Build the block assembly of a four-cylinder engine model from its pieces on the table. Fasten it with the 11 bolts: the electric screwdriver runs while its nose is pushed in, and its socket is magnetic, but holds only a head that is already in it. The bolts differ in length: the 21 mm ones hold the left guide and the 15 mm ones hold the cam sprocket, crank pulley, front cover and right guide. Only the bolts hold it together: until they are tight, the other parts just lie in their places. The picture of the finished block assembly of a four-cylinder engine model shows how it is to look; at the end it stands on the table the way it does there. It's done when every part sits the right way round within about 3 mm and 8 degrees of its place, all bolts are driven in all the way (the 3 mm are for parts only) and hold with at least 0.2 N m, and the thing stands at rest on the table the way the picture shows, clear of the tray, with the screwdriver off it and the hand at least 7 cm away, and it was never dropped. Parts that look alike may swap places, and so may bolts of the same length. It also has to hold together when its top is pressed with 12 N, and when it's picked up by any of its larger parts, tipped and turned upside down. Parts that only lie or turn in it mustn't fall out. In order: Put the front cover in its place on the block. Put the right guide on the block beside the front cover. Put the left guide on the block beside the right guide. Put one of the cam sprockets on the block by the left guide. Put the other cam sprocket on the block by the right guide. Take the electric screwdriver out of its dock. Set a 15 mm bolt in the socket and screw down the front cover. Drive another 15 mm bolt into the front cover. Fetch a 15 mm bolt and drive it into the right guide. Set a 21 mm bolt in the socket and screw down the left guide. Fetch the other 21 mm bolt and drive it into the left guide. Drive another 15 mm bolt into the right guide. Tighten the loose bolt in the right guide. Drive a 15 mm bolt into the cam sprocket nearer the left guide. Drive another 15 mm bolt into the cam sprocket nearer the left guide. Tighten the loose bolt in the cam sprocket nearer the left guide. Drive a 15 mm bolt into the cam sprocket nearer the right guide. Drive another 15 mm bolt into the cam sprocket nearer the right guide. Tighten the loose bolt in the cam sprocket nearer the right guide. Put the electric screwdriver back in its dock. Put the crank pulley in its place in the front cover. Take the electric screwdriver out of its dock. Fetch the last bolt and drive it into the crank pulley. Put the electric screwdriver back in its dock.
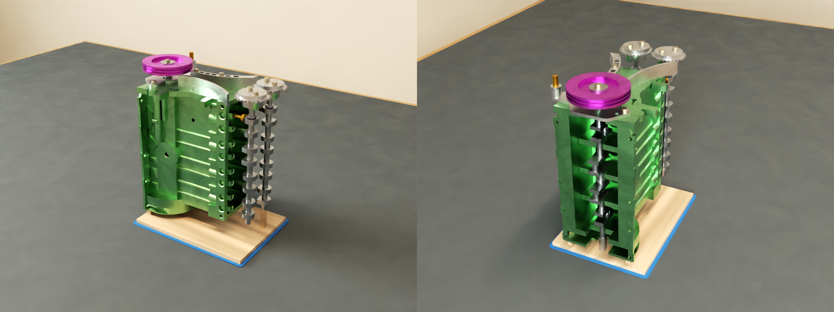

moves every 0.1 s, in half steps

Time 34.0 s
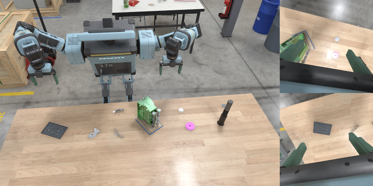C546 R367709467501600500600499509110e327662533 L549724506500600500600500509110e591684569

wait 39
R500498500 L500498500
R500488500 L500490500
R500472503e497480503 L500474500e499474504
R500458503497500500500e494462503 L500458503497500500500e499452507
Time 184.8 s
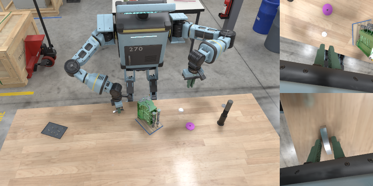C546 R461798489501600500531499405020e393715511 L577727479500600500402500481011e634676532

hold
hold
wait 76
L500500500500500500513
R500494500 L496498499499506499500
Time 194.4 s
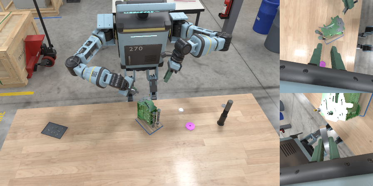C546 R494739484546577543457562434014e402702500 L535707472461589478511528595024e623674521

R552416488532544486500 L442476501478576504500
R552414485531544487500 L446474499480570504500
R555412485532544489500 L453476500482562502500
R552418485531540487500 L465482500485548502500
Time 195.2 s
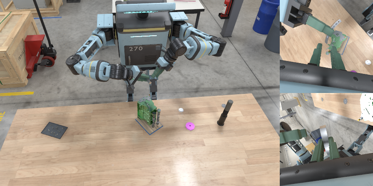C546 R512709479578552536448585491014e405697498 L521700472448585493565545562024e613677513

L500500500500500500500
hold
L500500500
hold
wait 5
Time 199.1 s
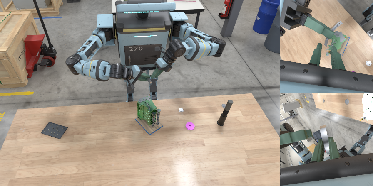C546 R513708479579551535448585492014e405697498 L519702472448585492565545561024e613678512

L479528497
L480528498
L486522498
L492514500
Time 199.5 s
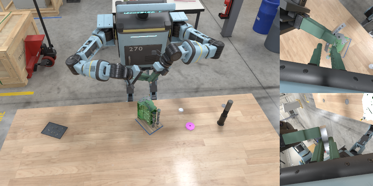C546 R513708479579551535448585492014e405697498 L515708472448585492565546561024e610680511

L497506500
hold
hold
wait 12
L500500500500498500476
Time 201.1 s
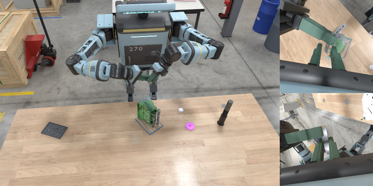C546 R513708479579551535448585492014e405697498 L515709472448585492564546561024e610680510

hold
hold
hold
hold
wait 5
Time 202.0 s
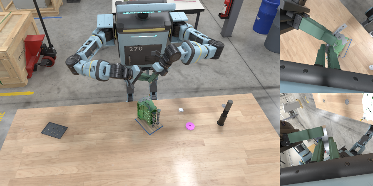C546 R513708479579551534448585492014e405697498 L515709472448585492564546562008e610680511

R500500500500500500514
R500500500500500500510
hold
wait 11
R497498500
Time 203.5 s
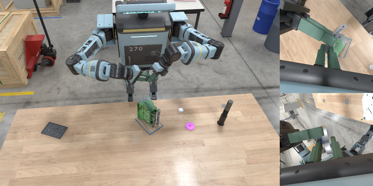C546 R513708479579551534448585492024e405697498 L515709472448585492564546562008e610680511

R491494498
R481488494
R470482488
R455478483e476484511 L499502499
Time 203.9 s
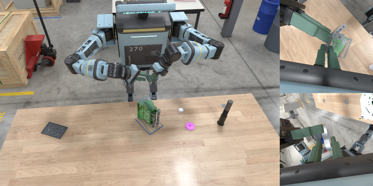C546 R509706477579551534448585492024e403696499 L515709472448585492564546562008e610680511

R441476481 L500504497501498499500
R424482482 L503516494504492493500
R415492486 L510532490506484484500
R406498490 L518550484512474475500
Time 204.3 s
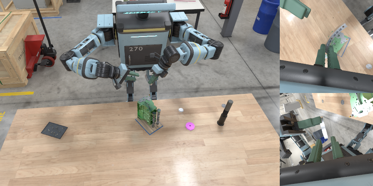C546 R494702474579551534448585492024e394694504 L516712470453588491563540567008e609680510

R402500491 L526566475516466465500
R403500492 L530578471518460460500
R406500492 L531582472520456458500
R412498495 L529580478517460461500
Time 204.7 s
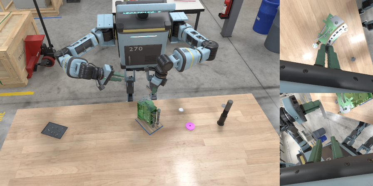C546 R473702472579551534448585492024e384694512 L522729465482598495547514587008e599679505

R422498496 L522576482513470468500e451506482
R442498498 L515566487508480480500
R460500499 L510552493504488487500
R479502499 L506540497
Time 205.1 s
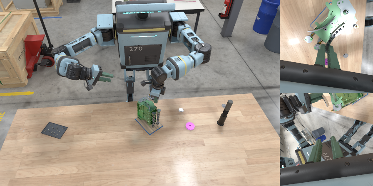C546 R459702471579551534448585492024e379694517 L525743462499600500533500594008e591682502

R493500499 L504524498
R499500499 L503514500
hold
hold
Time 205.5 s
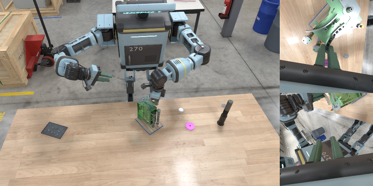C546 R458702471579551534448585492024e379694517 L526747462500600500533500594008e591684502

hold
hold
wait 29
L500500500500498500500
L500502503
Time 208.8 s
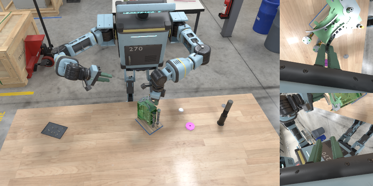C546 R458702471579551534448585492024e379694517 L526747462500600500532500595008e591684502

L502506504
L502514504500498497500
L500518503
L499522501
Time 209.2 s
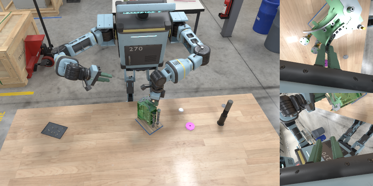C546 R458702471579551534448585492024e379694517 L526750462501600500531500595008e591685502

L500522500
L500518500
L501510499
L501506499
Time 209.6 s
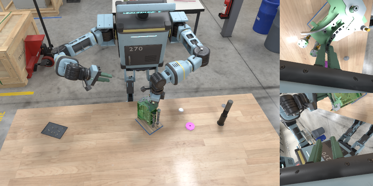C546 R458702471579551534448585492024e379694517 L526753462501600500531500595008e591687502

L501506501
hold
hold
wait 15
L501504501501500499515
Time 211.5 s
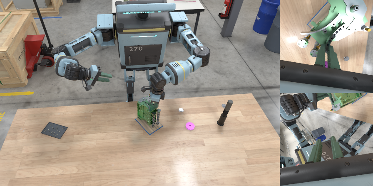C546 R458702471579551534448585492024e379694517 L526753462501600500531500595008e591687502

L501504501501500499508
hold
hold
hold
hold
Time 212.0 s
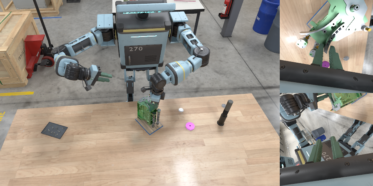C546 R458702471579551534448585492024e379694517 L526754462501600500531499595016e591687502

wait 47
L499498501
L499494501
L500484500
L500470500
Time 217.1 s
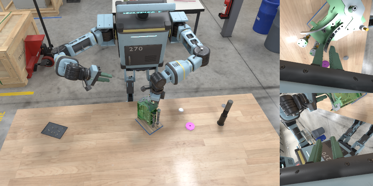C546 R458702471579551534448585492024e379694517 L526752463501600500531499595016e591686502

L504464501500500500540
L513464507500500500540
L526478516500500500534
L542502525
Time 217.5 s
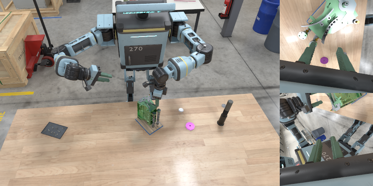C546 R458702471579551534448585492024e379694517 L530745465501600500531500595060e595683503

L554526533
L564542540
L568550544
L570554551501500501500
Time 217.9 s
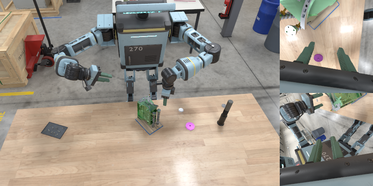C546 R458702471579551534448585492024e379694517 L544755474501600500531500595060e608686509

L570552551e570516545
L573550551
L571550547500500500500
L568552544
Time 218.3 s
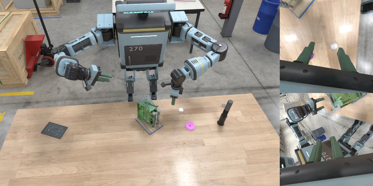C546 R458702471579551534448585492024e379694518 L559766485501600500531500595060e623690520

L564550540
L557544536500500500500
L546536529
L533524520
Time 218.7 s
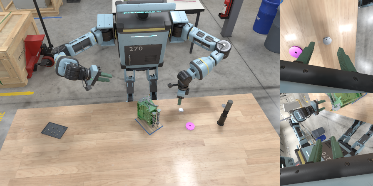C546 R458702471579551534448585492024e379694518 L571775492500600500531500595060e632694530

L519514512
L509504505
hold
hold
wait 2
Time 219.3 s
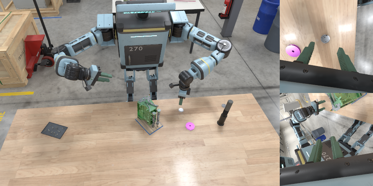C546 R458702471579551534448585492024e379694518 L572776493500600500531500595060e634695532

hold
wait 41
L500506500500504500495
L501516499500508500500
L504532498500514500500
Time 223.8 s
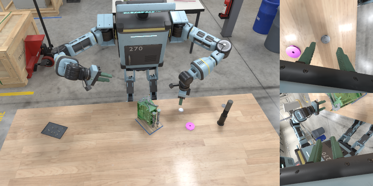C546 R458702471579551534448585492024e379694518 L573777493501600500534500594055e633695532

L508550497500524500500e494514495
L510560495500530500500
L508562497500528500500
L504558498499522501500
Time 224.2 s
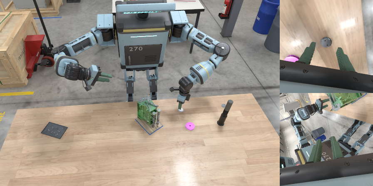C546 R458702471579551534448585492024e379694517 L574789492501600500551499586055e632700530

L504548498499514501500
L504536498500506500500
L501528499
L499520499
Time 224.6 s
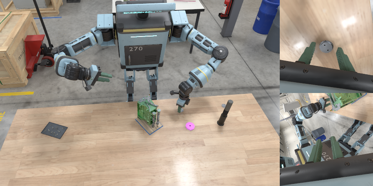C546 R458702471579551534448585492024e379694517 L575798492500600500557500582055e630704529

L500514500
L500508500
hold
hold
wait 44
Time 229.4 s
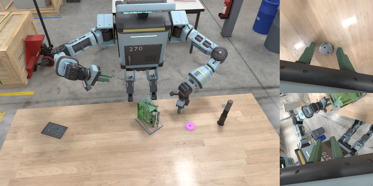C546 R458702471579551534448585492024e379694517 L575800492500600500557500582055e629705529

L500500500500500500460
L500500500500500500460
L500500500500500500460
L500500500500500500490
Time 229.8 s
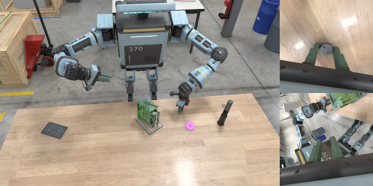C546 R458702471579551534448585492024e379694517 L575800492500600500557500582037e629705529

L500500500500500500490
L500500500500500500490
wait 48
L501496499
L503488500
L499474499500498500500
L494460497500496500500
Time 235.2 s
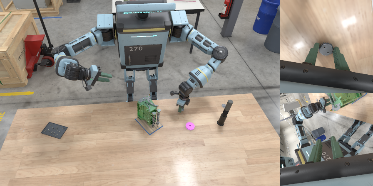C546 R458702471579551534448585492024e379694517 L575798492500600500557500582037e630704530

L488446492500492500500e504472493
Re499494499 L485434486499484499500
L478424480500476497500
L469418474497470497500
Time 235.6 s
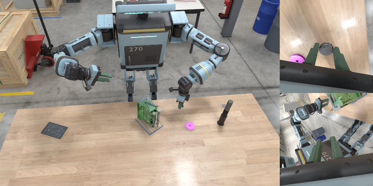C546 R458701471579551534448585492024e379693518 L572783488501600499546500589037e631697528

L464420472499464499500
L463420469499460499500
L462422465499458499500
L459428462497456497500e466466466
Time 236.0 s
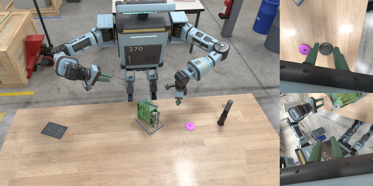C546 R458702471579551534448585492024e379693518 L564766482503600498519501598037e626691522

L455432461496454499500
L452432458497452500500
L450438459499450501500
L447438457497448503500
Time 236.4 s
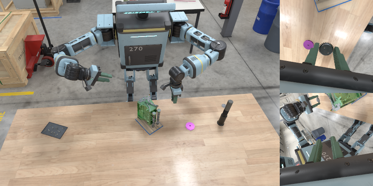C546 R458702471579551534448585492024e379693518 L554751473504600497483503598037e617685515

L443444456497446503500
L439450451499444501500
L439462451500444503500
L436472452500444506500e431484469
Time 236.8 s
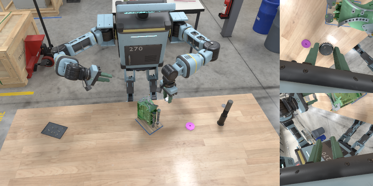C546 R458702471579551534448585492024e379693518 L542741464503600498449503586037e603681507

L443490456500448506500
L453508462500456503500
L469526474501470501500
L482532487499484501500
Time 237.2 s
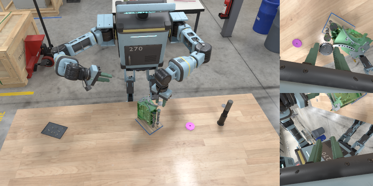C546 R458702471579551534448585492024e379693518 L531741455501600500421500561037e591682502

L493530493499492501500
L497522497
L499512499
L500506500
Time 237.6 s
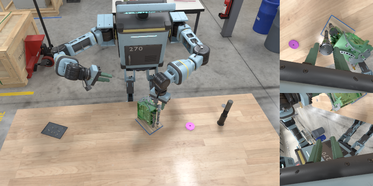C546 R458702471579551534448585492024e379693518 L529746454500600500418500558037e590684502

hold
hold
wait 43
L500502500
L501506499
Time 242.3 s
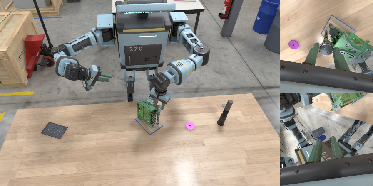C546 R458702471579551534448585492024e379693518 L530746454500600500419500558037e590684502

L503512497501502501500
L501518496
L500522497
L499522499
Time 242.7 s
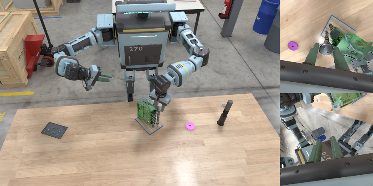C546 R458702471579551534448585492024e379693518 L530750453499600500419499559037e590687502

L499518501
L500512500
L500508500
L500506500
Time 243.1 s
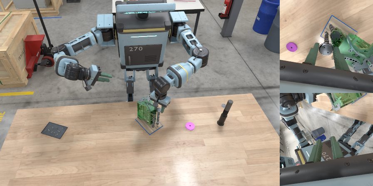C546 R458702471579551534448585492024e379693518 L530753453499600500419499559037e589688501

hold
hold
hold
hold
hold
hold
hold
hold
hold
hold
hold
hold
hold
hold
hold
hold
hold
hold
hold
hold
L500504500
hold
L500502500
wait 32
L500504500
hold
hold
hold
hold
hold
hold
hold
hold
hold
hold
hold
hold
hold
hold
hold
hold
hold
hold
hold
hold
hold
L500504500501502499500
